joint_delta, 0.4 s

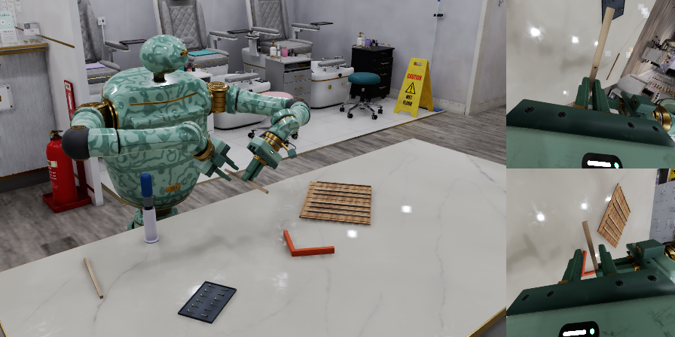R joints 109 32 -95 109 -85 51 -123, 475 35 219, 0 71 -71, 1 71 71, 30. L joints 94 41 -77 98 132 -73 71, 532 57 212, -1 -71 -71, 1 -71 71, 8. Torso joints 235. Base. Camera 1656 -794 816, -73 57 -38, 61 79 0

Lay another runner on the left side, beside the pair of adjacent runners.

R531563527516544569445500 L524514485496498432477492
